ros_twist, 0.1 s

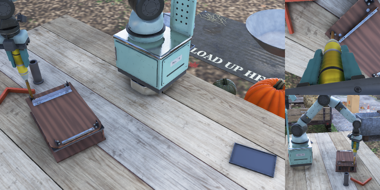R 463 -229 245, 0 0 -100, -67 74 0, 33. Camera 835 708 871, -56 -51 -66, -67 75 -1

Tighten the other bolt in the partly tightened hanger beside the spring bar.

twist: {linear: {x: 0.001, y: 0.000, z: -0.024}, angular: {x: 0.00, y: 0.00, z: 0.00}}
gripper: {position: 0.001}
